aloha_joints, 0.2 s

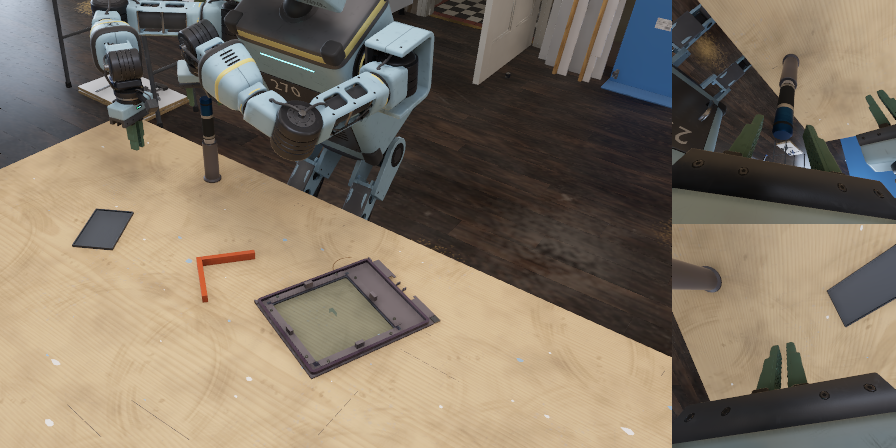R joints 123 55 -94 117 91 -88 142, 455 -251 133, 0 0 -100, 99 17 0, 9. L joints 113 -1 -68 100 101 -91 -33, 323 -133 241, -31 -31 -90, 71 -71 0, 56. Torso joints 367. Base. Camera 1368 994 989, -66 -46 -59, -59 81 4
[1.977, -0.024, -1.188, 1.741, 1.769, -1.591, -0.569, 0.51, 2.150, 0.967, -1.632, 2.049, 1.596, -1.543, 2.481, 0.08, 0.367, 0.000, 0.000, 0.000]

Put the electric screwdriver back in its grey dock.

[1.994, -0.021, -1.168, 1.728, 1.789, -1.611, -0.575, 0.51, 2.150, 0.967, -1.632, 2.049, 1.596, -1.543, 2.481, 0.09, 0.367, 0.000, 0.000, 0.000]
